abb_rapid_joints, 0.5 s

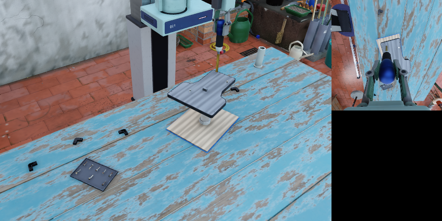R joints 16 112 65 64 1 -109 -111, 588 -150 390, 6 0 -100, 99 10 6, 34. Torso joints 665. Base. Camera 1346 -913 878, -63 43 -65, 56 83 0
MoveAbsJ [16.0,112.1,64.7,64.4,1.1,-108.9,-111.5], vmax, fine, tool0;
g_MoveTo 34.2;
Set_torso [665.0];
Set_base [0.0,0.0,0.0];

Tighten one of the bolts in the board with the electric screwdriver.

MoveAbsJ [26.3,109.9,106.5,106.3,1.1,-109.4,-124.5], vmax, fine, tool0;
g_MoveTo 24.3;
